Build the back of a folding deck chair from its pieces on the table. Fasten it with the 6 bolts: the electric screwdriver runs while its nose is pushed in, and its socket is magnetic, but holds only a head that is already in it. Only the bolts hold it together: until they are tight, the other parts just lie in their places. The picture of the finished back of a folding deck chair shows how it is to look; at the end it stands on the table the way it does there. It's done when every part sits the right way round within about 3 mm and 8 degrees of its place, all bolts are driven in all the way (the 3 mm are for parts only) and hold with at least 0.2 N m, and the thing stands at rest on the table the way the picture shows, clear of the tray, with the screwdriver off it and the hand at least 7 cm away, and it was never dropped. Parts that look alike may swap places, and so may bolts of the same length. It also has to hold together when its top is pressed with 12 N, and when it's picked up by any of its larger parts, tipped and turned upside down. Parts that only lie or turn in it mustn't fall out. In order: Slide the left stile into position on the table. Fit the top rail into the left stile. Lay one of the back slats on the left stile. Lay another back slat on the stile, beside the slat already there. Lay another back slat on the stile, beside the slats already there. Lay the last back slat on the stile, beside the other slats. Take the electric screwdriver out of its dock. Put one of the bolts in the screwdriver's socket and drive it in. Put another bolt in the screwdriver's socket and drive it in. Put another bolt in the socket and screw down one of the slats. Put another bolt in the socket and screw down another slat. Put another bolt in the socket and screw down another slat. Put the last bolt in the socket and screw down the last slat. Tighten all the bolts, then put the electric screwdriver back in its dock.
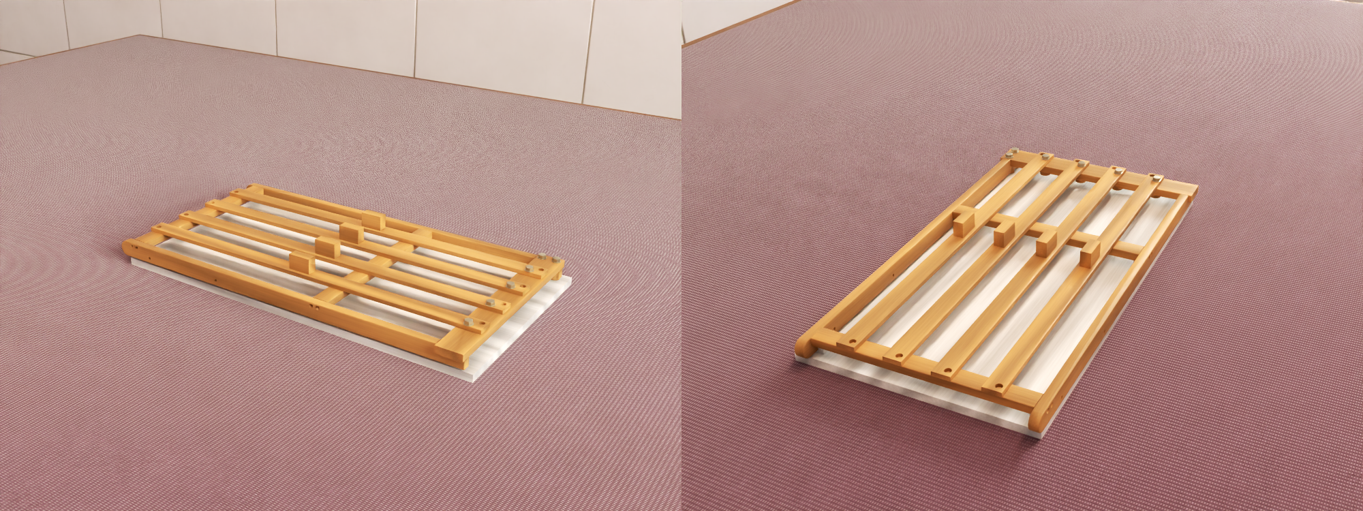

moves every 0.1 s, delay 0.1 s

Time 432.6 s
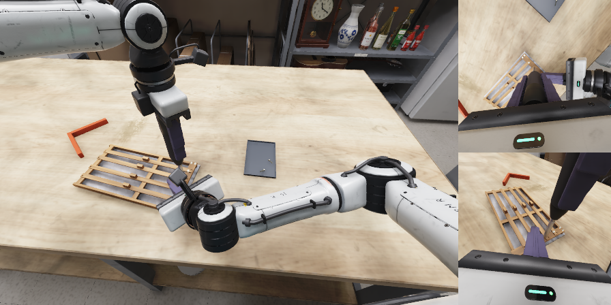C548 R462616332449553567579500561000e570577304 L470590335499600500561500421036e412515288

hold
hold
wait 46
L499502500
L499501500
L499498501
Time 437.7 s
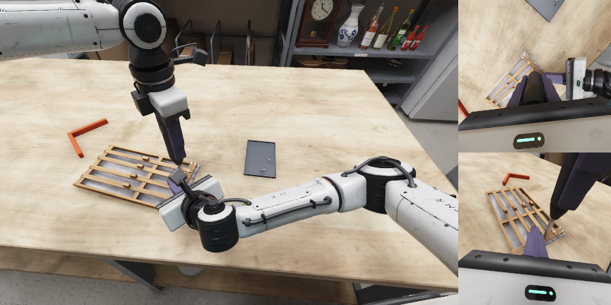C548 R462616332449553567579500561000e570577304 L470589335500600500561501421036e412515288

L499496501
L499493501
L500487500
L500479500
L501477500
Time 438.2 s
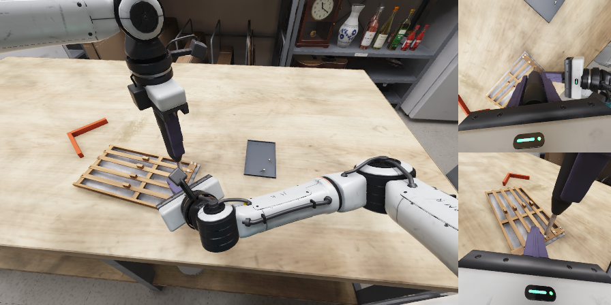C548 R462616332449553567579500561000e570577304 L469584335499600500561501421036e412513287

L501478501e503488498
R501503500 L502482500
R503500500 L503486500
R505495501 L503489500
R509487503498502500500 L503490501
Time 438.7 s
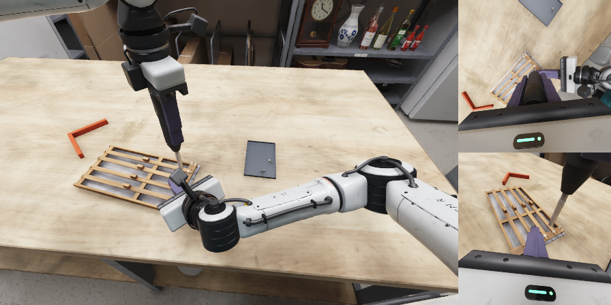C548 R463616332449554567580500561000e571577304 L471576335499600500561501421036e414510287

R514484505495506501500 L504490501
R522489506488512504500 L504490500
R528495508481519506500 L503490500
R533500509476524506500 L503491501
R534503508473527507500 L503491501
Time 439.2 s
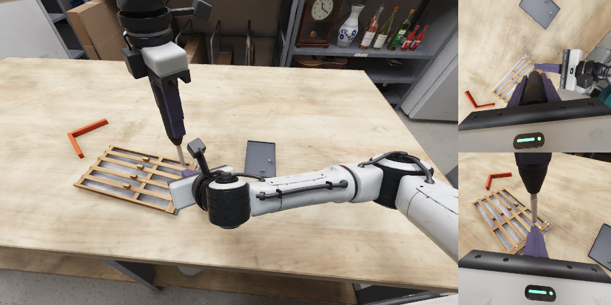C548 R476611336462568563592520534000e576575304 L472571336499600500561501421036e416508287

R535504508473528507500 L504490500
R535503508473528507507 L504490500
R534503507473527508500 L504490500
R534503506473527507500 L503490500
R533502505473528507500 L503490500
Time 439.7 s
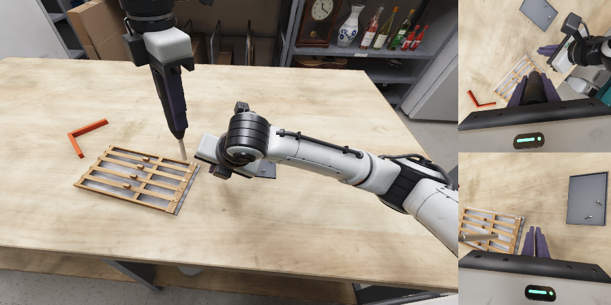C548 R495613340477590536588535469004e581576302 L474567336499600500561501421036e418506287

R532500505473528507500 L503491500e505494498
R532500505473527507500 L504491500
R531500505474527507504 L507492501
R531500505474527507500 L511493501
R529501505476525507500 L516496502
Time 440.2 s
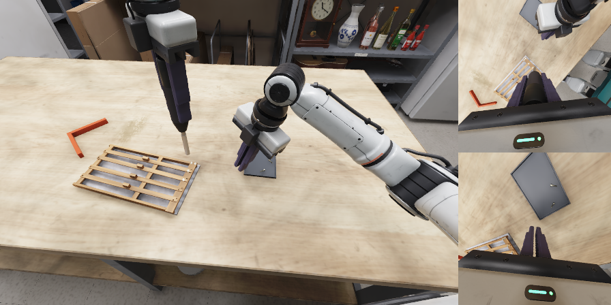C548 R510612342474596504557519420006e586576301 L477563336499600500561501421036e421504287

R525506506482519505500 L522499503
R520511506488512503500 L526502504
R514512503 L526503503e523500505
R508510502499501500500 L522502502
R503505501 L515500502
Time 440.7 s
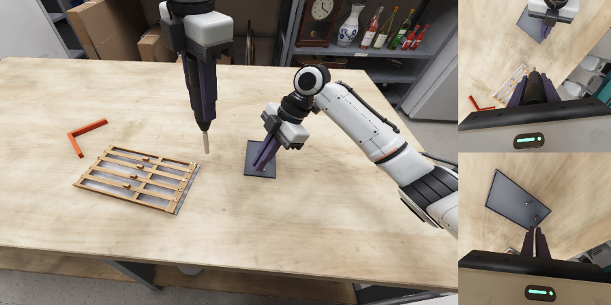C548 R522617345465593487534500406006e591577298 L490564338499600500561501421036e434504290

R501502501 L508500501
L503500500
R500500500
hold
hold
hold
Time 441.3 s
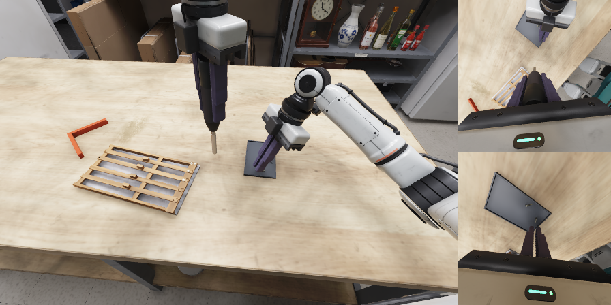C548 R522618345466593487534500406006e591577298 L493564338499600500561501421036e436505290

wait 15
R501502500500501500500
R501505501500502500503
R502507502500503500500
R503508503500503500500
R502508502500503500500
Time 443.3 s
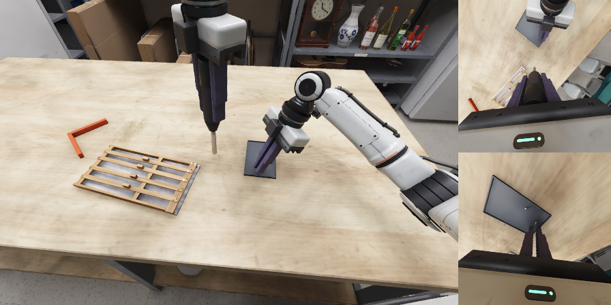C548 R523620345465593488531500405008e591578297 L493564338499600500561501421036e436505290

R501507501
R500506500
R500505500
R499503500
R499503500
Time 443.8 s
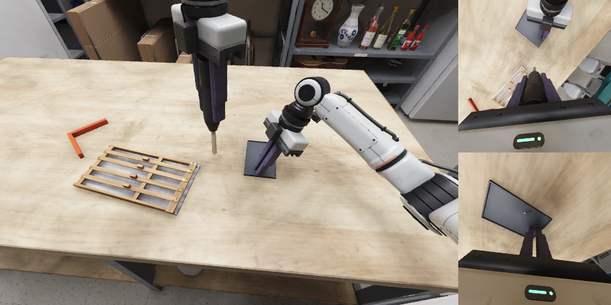C548 R523623346465593489529500404008e592579296 L493564338499600500561501421036e436505290

hold
R500503500501500500497
hold
R500503500500500500500
R499503500500500500504
R499503501500500500497
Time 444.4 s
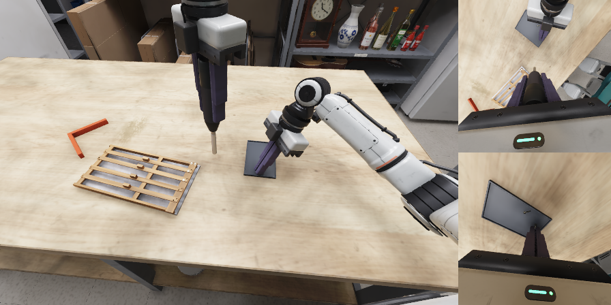C548 R523623346465593489529500404002e592579296 L493564338499600500561501421036e436505290

hold
hold
R499503500500500500504
hold
hold
R500503500500500500504
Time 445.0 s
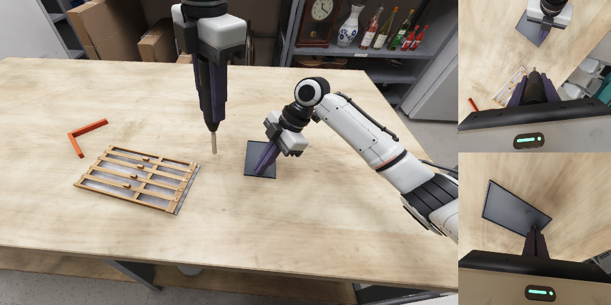C548 R523623346465593489529500404002e592579296 L493564338499600500561501421036e436505290

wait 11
R500502500500500500509
R500499500
R500493500
R499483500502499500500
R498477499504496499509
R495480496511489496500
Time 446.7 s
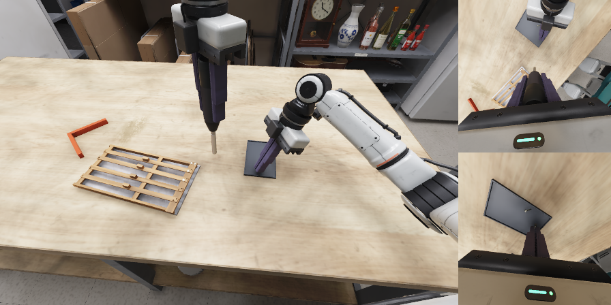C548 R523618346465593491531502405002e592577297 L493564338499600500561501421036e436505290

R491486494519481494500
R489492492526474492509
R486494492529470491500
R484494491531469490500
R483493491531469490500
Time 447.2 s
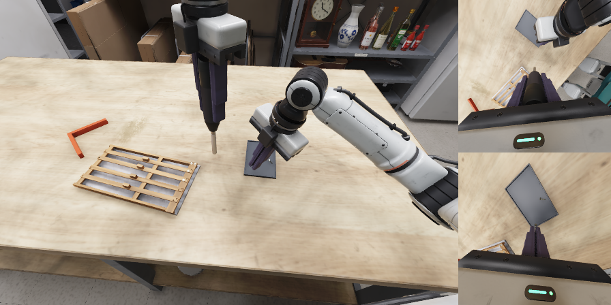C548 R517612342477595520569531435003e595576296 L493564338499600500561501421036e436505290

R482493491531469491500
R482493491531469491500
R480492489531469491500
R480491488531469491500
R479491488531469491500
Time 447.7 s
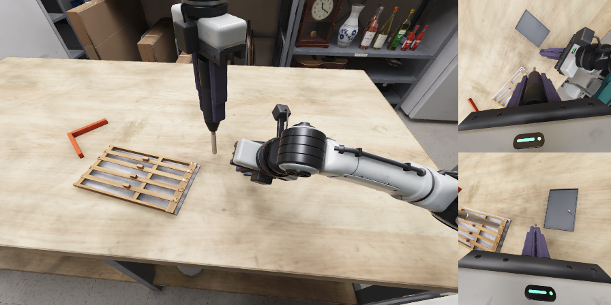C548 R506608337470576558594532507003e601575293 L493564338499600500561501421036e436505290

R479491489531470491500
R479491492527474492500
R481493497520480494500
R483496507511488497500
R486499513505495499500
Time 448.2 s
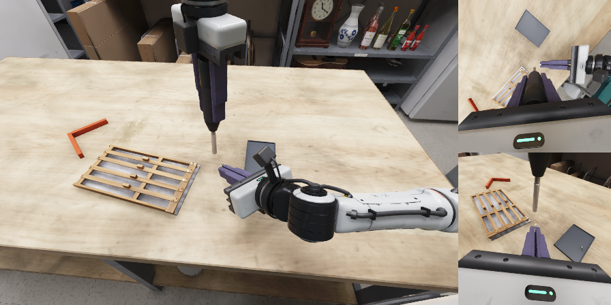C548 R496604333448551569581502559003e605574290 L493564338499600500561501421036e436505290

R490500512
R494500508
R497499504
hold
hold
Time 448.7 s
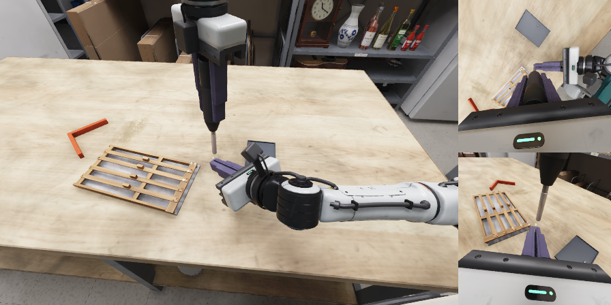C548 R491604338447549569579501561003e603575292 L493564338499600500561501421036e436505290

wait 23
L499500500
L499503500
L498507500
L498509500
L498507500
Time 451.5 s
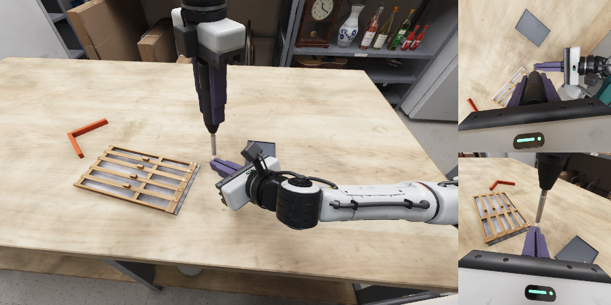C548 R492604338447549569580501561003e603575292 L492566338499600500561501420036e435506291

L498504500
L499503500
L500503500
R500499499501500500500 L500503500
R500498500502500501500 L500503500
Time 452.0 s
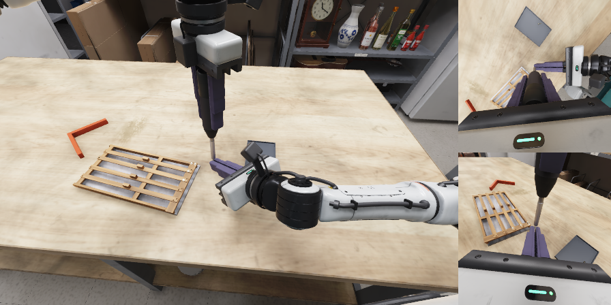C548 R492604338447550569580500560003e603575292 L492570338499600500561501421036e434507291

R499497501506500504509 L500503500
R499498502511500508500 L500503499
R499498502513500510500
R499498502513500510500 L500501499
R499498502513500510500 L500502499
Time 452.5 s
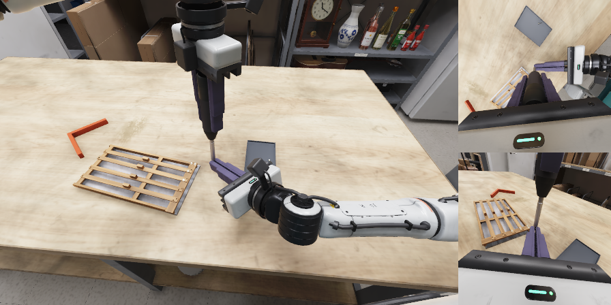C548 R491604338443532575580500561003e606581284 L491571338499600500561501421036e433508291

R499497502514500510500 L500503499
R498496501514500510500 L500503499
R498496501513500510500 L500503499
R499496500509500506500 L500503499
L500504499
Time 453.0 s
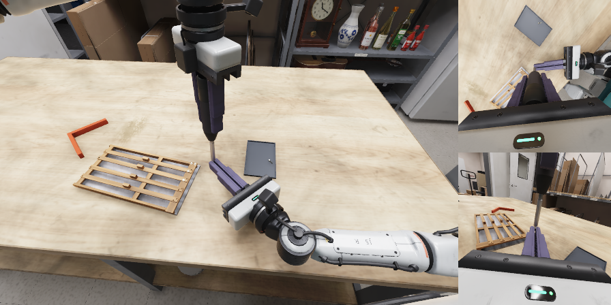C548 R490605339439505579579500561003e605589274 L491572338499600500561501421036e433508291

hold
R499496500501500501500
R500496501 L501499500
L501495500e501496499
hold
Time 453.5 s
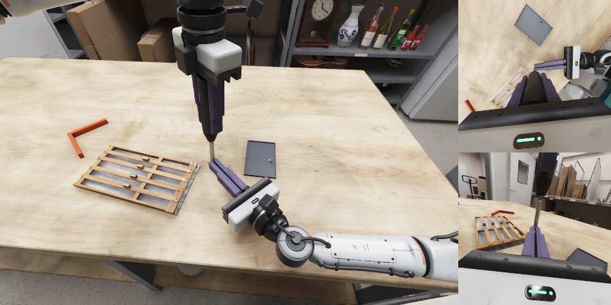C548 R490604339439503579579500561003e605589274 L491572338499600501561501421036e433508291

R500499500 L501499499
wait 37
R500500500500500500515
R500500500500500500510
hold
hold
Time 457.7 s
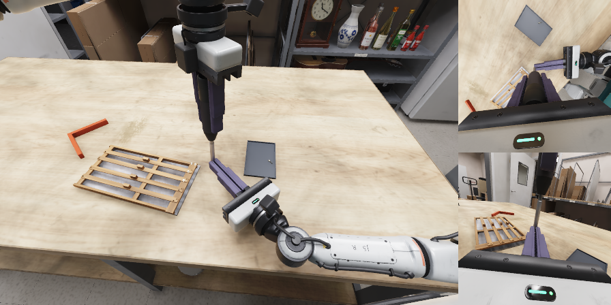C548 R491604339439503579579500561003e605590274 L491571338499600501561501421036e433508291

hold
hold
L500497500
R501501498 L500495500
R502501497 L500493500
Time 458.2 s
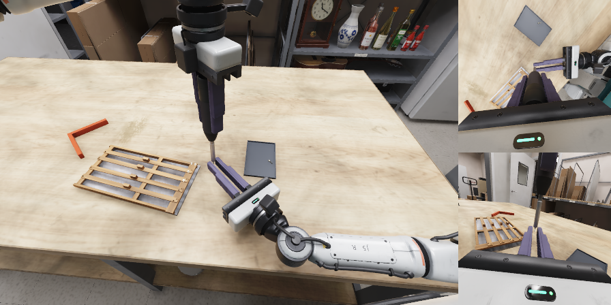C548 R491604338439503579579500561013e605590274 L491571338499600500561501421036e433508291

R503501496 L500490500
R502501495500500500497 L498490499
R498502494498500499500 L492494498
R491503492495500497509 L484500495
R482504488492500494500 L477506491
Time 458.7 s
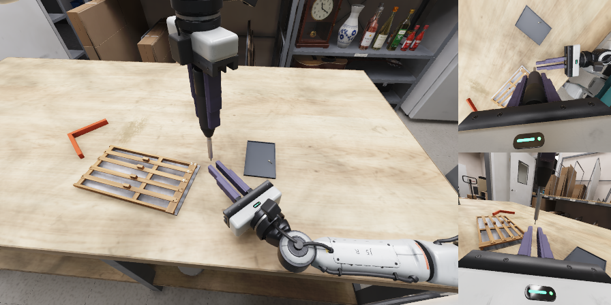C548 R490605336439505579580500561009e606590273 L489568338499600500561501420036e432507291

R476507484490500491497 L472511487e469501492
R473507480488500490500 L471513486
R471508478487500490497 L472512486
R471508478487500490497e459507518 L474512487
R472508479487500490497 L478514488
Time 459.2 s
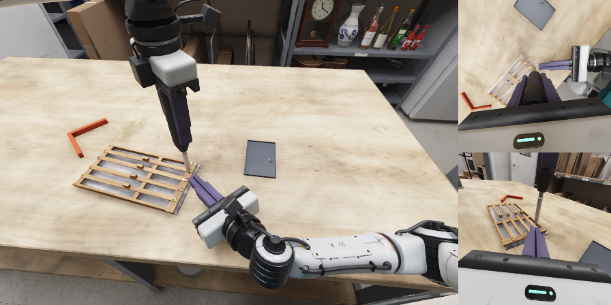C548 R475608325443534575580500560006e588595282 L473575330500600501561501421036e413508286

R472508480487500490497 L485515492
R473508484489500491497 L492515496
R476508497492500494500 L495513497e495503499
R480508509496500497500 L496511498
R487509511 L498507499
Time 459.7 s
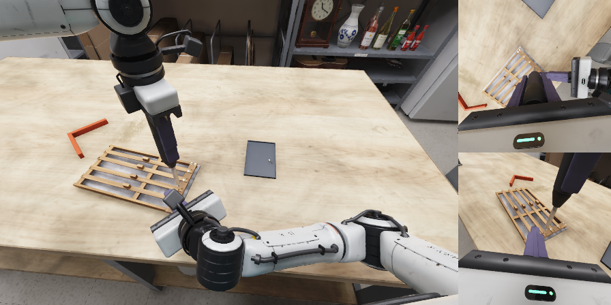C548 R461614321450554568580499560000e568596287 L468584328499600500561501421036e407511284

R494509507 L499504499
R498508503
R500507500
R501505500
R501504500499500500500
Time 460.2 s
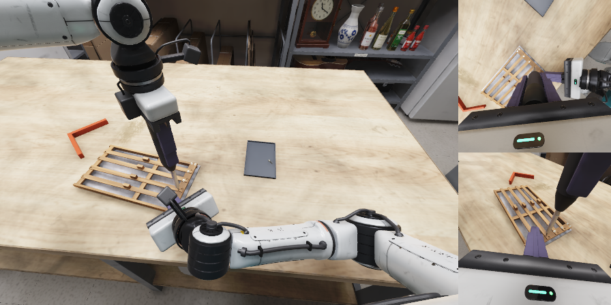C548 R460617323449553568580500560000e567597287 L468585327499600500561501421036e407512284

hold
hold
hold
hold
hold
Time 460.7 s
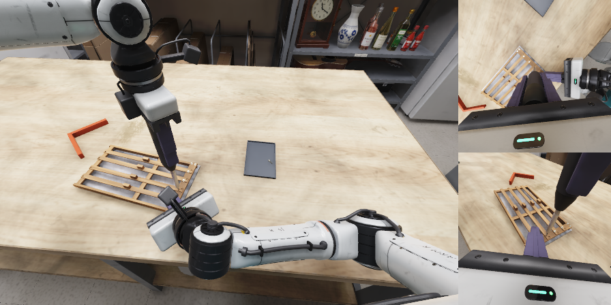C548 R460617323449553568580500560000e567597287 L468585327499600500561501421036e407512284

hold
hold
hold
hold
hold
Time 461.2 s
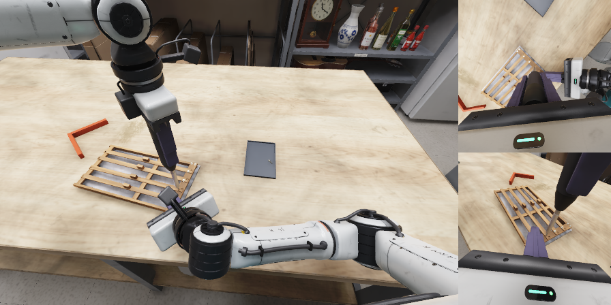C548 R460617323449553568580500560000e567597287 L468585327499600500561501421036e407512284

hold
hold
hold
hold
hold
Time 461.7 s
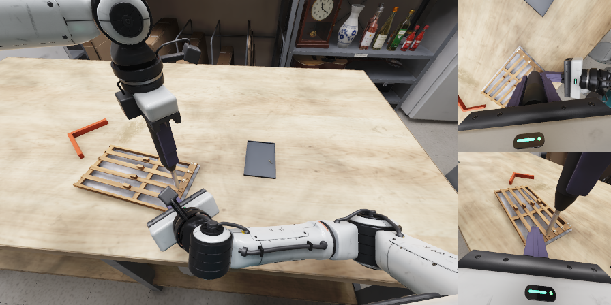C548 R460617323449553568580500560000e567597287 L468585327499600500561501421036e407512284

hold
hold
hold
hold
hold
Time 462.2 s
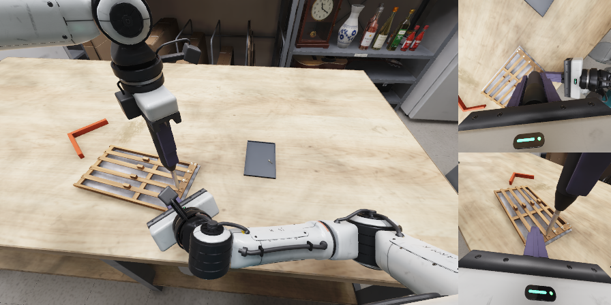C548 R460617323449553568580500560000e567597287 L468585327499600500561501421036e407512284

hold
hold
hold
hold
hold
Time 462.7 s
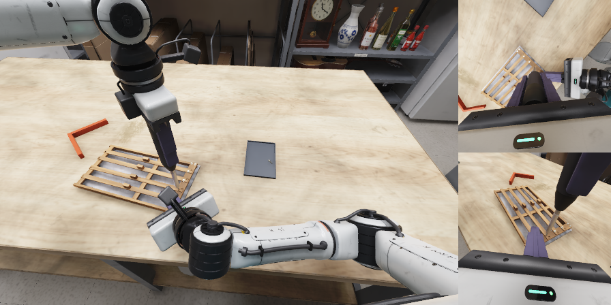C548 R460617323449553568580500560000e567597287 L468585327499600500561501421036e407512284

hold
hold
hold
hold
hold
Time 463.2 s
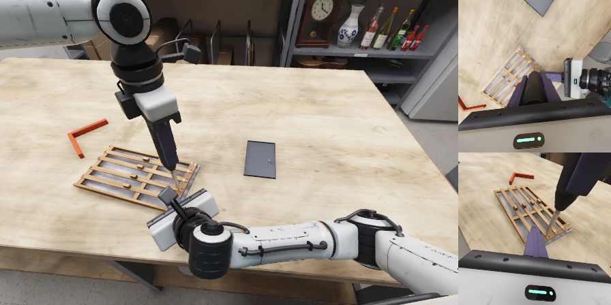C548 R460617323449553568580500560000e567597287 L468585327499600500561501421036e407512284

hold
L500499500
L500500500
L500501500
L500502500
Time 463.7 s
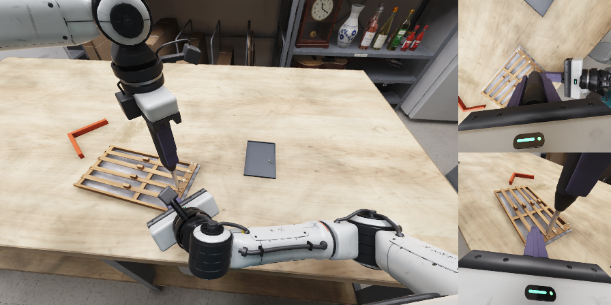C548 R460617323449553568580500560000e567597287 L468585327499600500561501421036e407512284

L500502500
L500501500
L500500500
L500499501
L499499501
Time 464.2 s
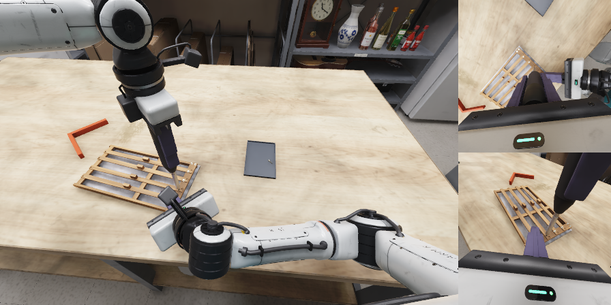C548 R460617323449553568580500560000e567597287 L468587327499600500561501421036e407513285

hold
L499499500
L499499499
L500500499
hold
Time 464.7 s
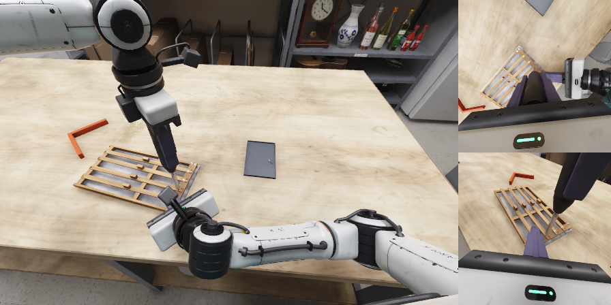C548 R460617323449553568580500560000e567597287 L467587327500600500561501421036e406513284

L500500500
L500500501
hold
L500499500
hold
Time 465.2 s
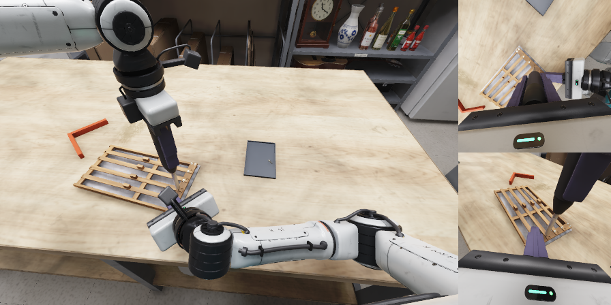C548 R460617323449553568580500560000e567597287 L467587327499600500561501421036e407513285

hold
hold
hold
L500499500
L500501500
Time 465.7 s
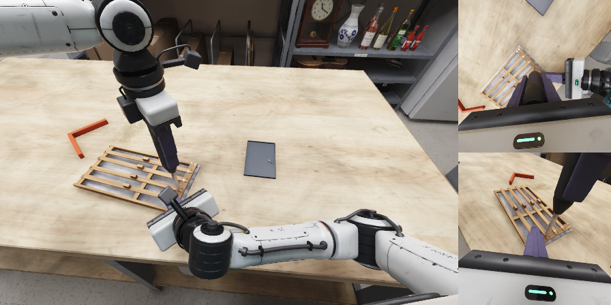C548 R460617323449553568580500560000e567597287 L467587327499600500561501421036e406513284

L500502501
L500503500
L500502499
L500502498
L500502499
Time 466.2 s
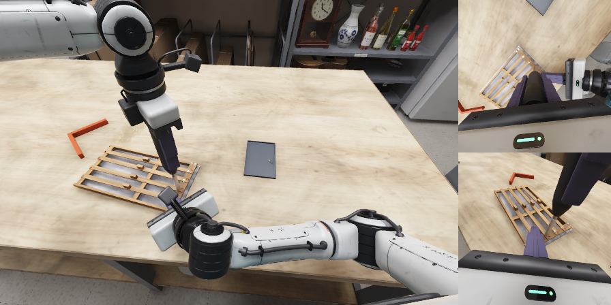C548 R460617323449553568580500560000e567597287 L468589327499600501561501421036e406514285

L500503499
hold
L499502499
hold
hold
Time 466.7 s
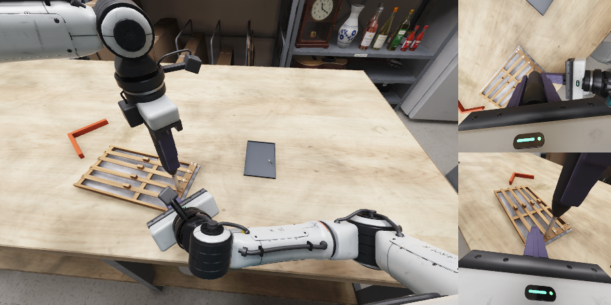C548 R460617323449553568580500560000e567597287 L467589327500600501561501421036e406514285

L500503500
hold
L499503501
L499503500
hold
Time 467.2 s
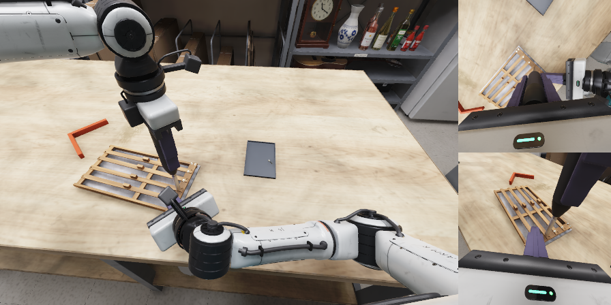C548 R460617323449553568580500560000e567597287 L467589327500600500561501421036e406514285

hold
hold
hold
hold
L500503499
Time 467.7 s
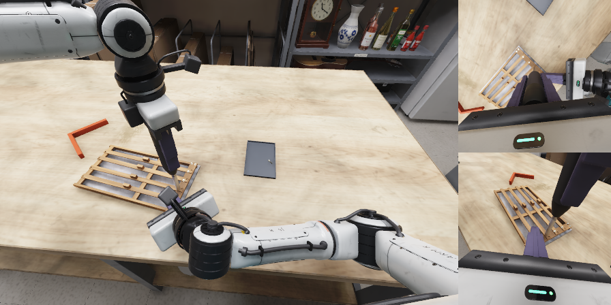C548 R460617323449553568580500560000e567597287 L467589327500600501561501421036e406514285

hold
hold
L499503500
hold
hold
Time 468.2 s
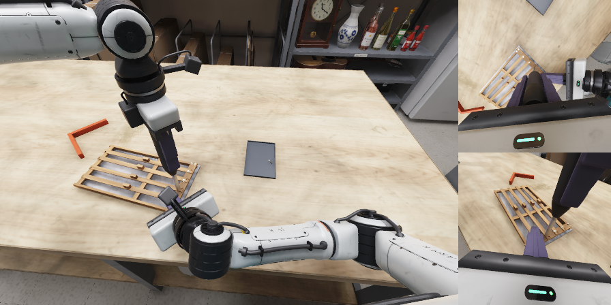C548 R460617323449553568580500560000e567597287 L467589327500600501561501421036e406514285

hold
L500503500
hold
hold
hold
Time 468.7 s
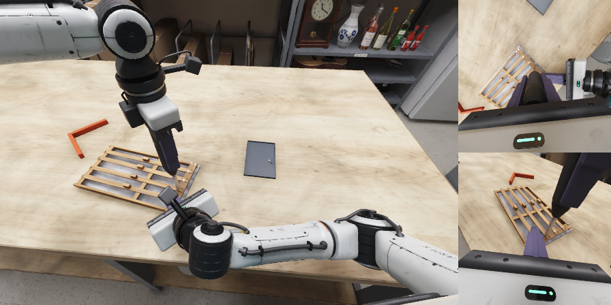C548 R460617323449553568580500560000e567597287 L467589327499600501561501421036e406514285

L499503500
hold
hold
L500503500
hold
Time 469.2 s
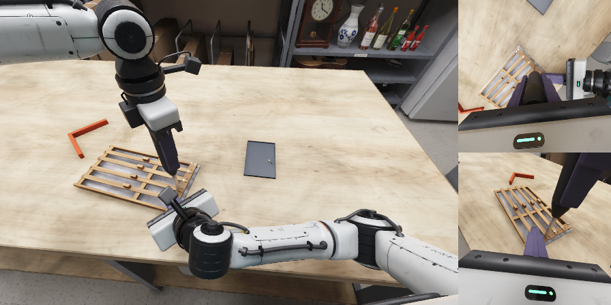C548 R460617323449553568580500560000e567597287 L467590327499600501561501421036e406515285

hold
L499503500
hold
hold
L500503499
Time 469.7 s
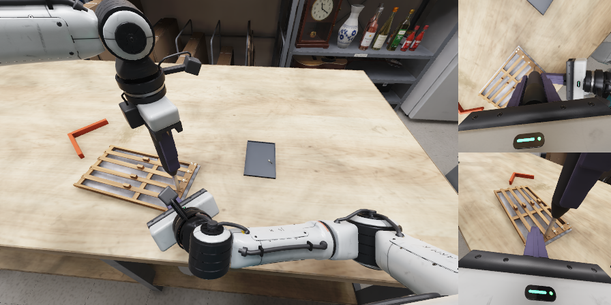C548 R460617323449553568580500560000e567597287 L467590327500600501561501421036e406515285

hold
hold
L499503500
hold
hold
